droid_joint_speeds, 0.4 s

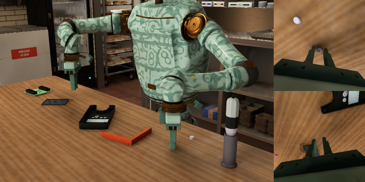R joints 98 38 -93 107 -127 103 -99, 490 -155 862, 0 0 -100, 70 71 0, 22. L joints 35 62 -27 100 102 -114 15, 460 431 775, 0 0 -100, 70 72 0, 28. Torso joints 238. Base. Camera 1209 1150 1266, -61 -74 -28, -76 64 -2

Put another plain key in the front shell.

[0.00, 0.00, 0.00, 0.00, 0.00, 0.00, 0.00, 0.80, 0.00, 0.00, 0.00, -0.01, 0.00, 0.00, -0.01, 1.00, 0.000, 0.000, 0.000, 0.000]
